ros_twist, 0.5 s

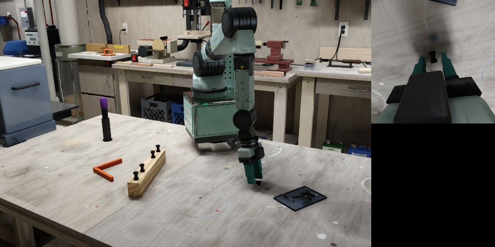R 415 24 24, 16 13 -98, 64 -77 0, 42. Camera 1541 -449 627, -93 19 -31, 21 98 -3

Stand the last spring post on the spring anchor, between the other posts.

twist: {linear: {x: 0.002, y: 0.000, z: -0.014}, angular: {x: 0.00, y: 0.00, z: 0.00}}
gripper: {position: 0.042}
